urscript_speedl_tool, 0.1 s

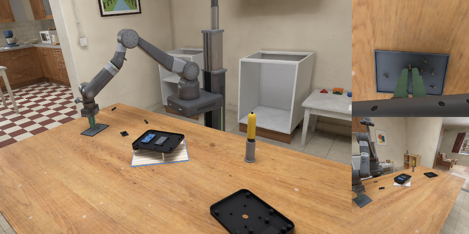R -548 596 1336, -6 100 1, 31 1 95, 6. Base. Camera 630, -3 40 92, 100 8 0

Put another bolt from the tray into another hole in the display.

speedl(in_tool([-0.102, -0.022, -0.096, 0.16, -0.54, 0.18]), a=5)
rq_move(245)
set_base([0.000, 0.000, 0.00])
